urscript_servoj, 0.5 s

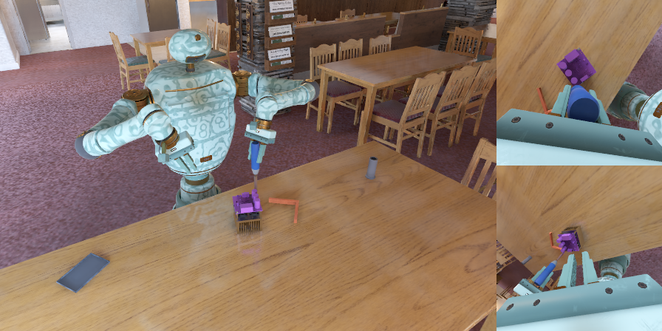R joints 89 47 -59 96 143 -118 112, 500 -192 355, 0 43 -91, -34 -85 -40, 13. L joints 98 42 -84 120 116 -89 34, 435 90 274, 12 -32 -94, -94 -35 0, 32. Torso joints 321. Base. Camera 1409 -492 930, -74 42 -52, 50 86 -2
servoj([1.5559, 0.8181, -1.0276, 1.6793, 2.5019, -2.0650, 1.9462]) # right
rq_move(226) # right
servoj([1.7080, 0.7361, -1.4745, 2.0864, 2.0310, -1.5584, 0.5955]) # left
rq_move(181) # left
set_torso([0.321])
set_base([0.000, 0.000, 0.0000])

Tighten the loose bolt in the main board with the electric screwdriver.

servoj([1.5552, 0.8186, -1.0273, 1.6804, 2.5015, -2.0644, 1.9459]) # right
servoj([1.6943, 0.7366, -1.4777, 2.0881, 2.0119, -1.5511, 0.5932]) # left
rq_move(255) # left
set_base([0.000, 0.000, -0.0001])
